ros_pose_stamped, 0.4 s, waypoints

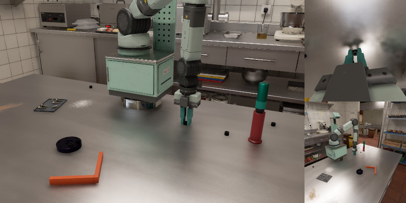R 136 277 15, 0 0 -100, -1 -100 0, 15. Camera 1084 568 480, -84 -40 -36, -42 91 0
pose: {position: {x: 0.1365, y: 0.2768, z: 0.0151}, orientation: {x: 1.000, y: -0.003, z: 0.001, w: 0.002}}
gripper: {position: 0.0152}

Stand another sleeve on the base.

pose: {position: {x: 0.1459, y: 0.2701, z: 0.0350}, orientation: {x: 1.000, y: -0.004, z: 0.001, w: 0.002}}
gripper: {position: 0.0003}
